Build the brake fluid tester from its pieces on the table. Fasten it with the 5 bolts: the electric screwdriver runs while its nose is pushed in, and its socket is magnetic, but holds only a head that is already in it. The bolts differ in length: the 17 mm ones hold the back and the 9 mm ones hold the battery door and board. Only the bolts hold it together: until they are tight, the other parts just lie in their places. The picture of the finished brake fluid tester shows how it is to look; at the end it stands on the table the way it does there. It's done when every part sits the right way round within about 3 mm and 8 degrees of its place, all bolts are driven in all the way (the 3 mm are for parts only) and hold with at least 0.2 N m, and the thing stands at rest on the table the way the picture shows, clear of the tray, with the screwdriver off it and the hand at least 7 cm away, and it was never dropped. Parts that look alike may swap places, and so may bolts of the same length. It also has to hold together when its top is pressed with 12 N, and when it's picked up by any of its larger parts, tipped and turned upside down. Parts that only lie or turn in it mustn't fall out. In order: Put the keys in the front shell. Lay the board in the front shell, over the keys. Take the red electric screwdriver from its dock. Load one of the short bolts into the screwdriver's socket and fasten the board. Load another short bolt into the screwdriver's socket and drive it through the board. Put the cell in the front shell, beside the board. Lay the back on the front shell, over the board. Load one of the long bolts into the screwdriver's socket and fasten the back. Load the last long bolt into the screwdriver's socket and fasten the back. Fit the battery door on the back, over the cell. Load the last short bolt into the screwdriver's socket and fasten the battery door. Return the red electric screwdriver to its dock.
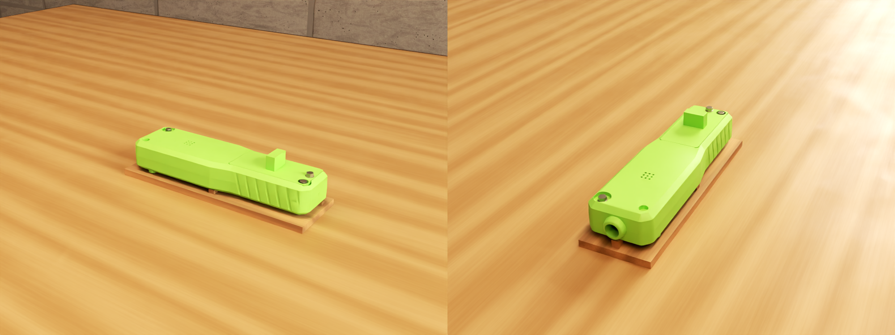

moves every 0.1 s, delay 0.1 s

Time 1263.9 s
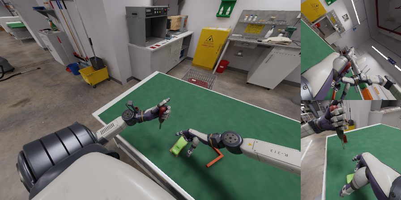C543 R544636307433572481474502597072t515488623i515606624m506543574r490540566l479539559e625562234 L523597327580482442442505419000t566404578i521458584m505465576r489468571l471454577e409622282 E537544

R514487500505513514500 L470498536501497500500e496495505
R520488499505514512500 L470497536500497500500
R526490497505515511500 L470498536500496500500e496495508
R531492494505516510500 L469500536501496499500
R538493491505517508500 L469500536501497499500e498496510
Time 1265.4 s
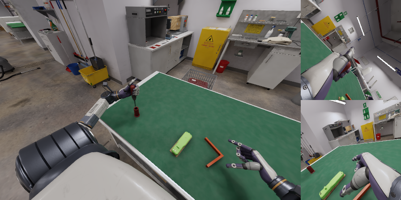C544 R598626289432553551550483585072t515488623i515606624m506543574r490540566l479539559e623576165 L483600375587481455455507411000t566404578i521459584m505465576r489469570l471455577e409617296 E537544

R538496469496510493500 L501504499m500499494
R535494470496508492500
R528494473496507492500 Li501500494
R523494476496505493500 L500499500r500500496
R520494478496504493500
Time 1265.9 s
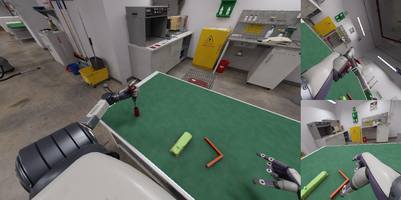C543 R616624274449565557561481577072t515488623i515606624m506543574r490540566l479539559e619563153 L483602375587481455455507411000t566404578i521459583m505465576r489469570l471455577e409617296 E537544

R518492481496503493500 Li500500493
R516491482496503493500e497468495 Lm500499494
R517490482496503492500 Le498499500
R519490479494503490500
R519488475492502488500 Lm500499494
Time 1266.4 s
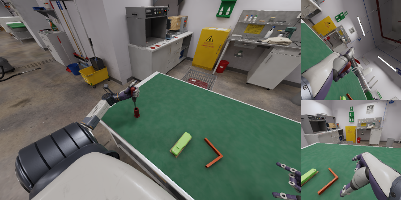C543 R626620265461575554562478575072t515488623i515606624m506543574r490540566l479539559e617549150 L483603375587481455455507411000t566404578i521459583m505466575r489469569l471455577e409618296 E537544

R518481476490500486500
R515482480488498486500
R509483487488496487500
R503485493488494487500
R498487497488492488500
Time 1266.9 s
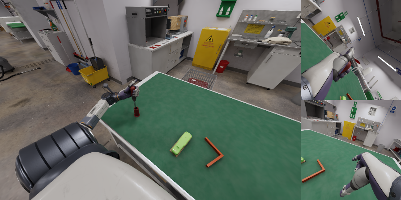C543 R634612254480591537555479581072t515488623i515606624m506543574r490540566l479539559e613525152 L483602375587481455455507411000t566404578i521459583m505466575r489469569l471455577e409617296 E537544

R494488501487491489500
R490491505488490490500
R486494508488489491500
R483498509488488492500
R481501510489488493500
